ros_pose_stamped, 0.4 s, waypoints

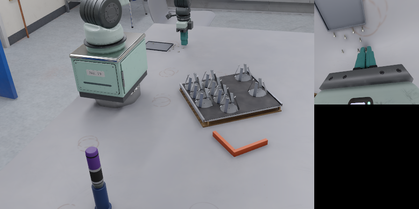R 122 552 24, 0 0 -100, 4 100 0, 6. Camera 714 -1230 812, -34 78 -52, 93 36 -7
pose: {position: {x: 0.1225, y: 0.5524, z: 0.0244}, orientation: {x: -0.019, y: -1.000, z: -0.002, w: 0.001}}
gripper: {position: 0.0061}

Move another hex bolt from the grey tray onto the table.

pose: {position: {x: 0.1233, y: 0.5528, z: 0.0138}, orientation: {x: -0.026, y: -1.000, z: -0.001, w: 0.001}}
gripper: {position: 0.0001}
